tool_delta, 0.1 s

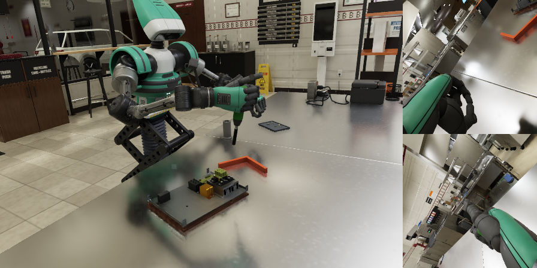R 151 159 881, 74 -5 67, 67 13 -73, 0, tips 66 95 80, 22 46 77, 5 44 76, -11 42 75, -29 45 75. L 249 391 1325, 29 94 -16, -41 27 87, 0, tips 18 -39 106, 20 -51 108, 6 -45 65, -10 -42 58, -21 -41 53. Base. Camera 484, -2 32 95, 100 6 0

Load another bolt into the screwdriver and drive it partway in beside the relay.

R497485549510499509500t498501500i500501497m500501497r500501498l500500499 L541486493510494522500t501497498i500503498m500500500r500500500l501500500 B500500500
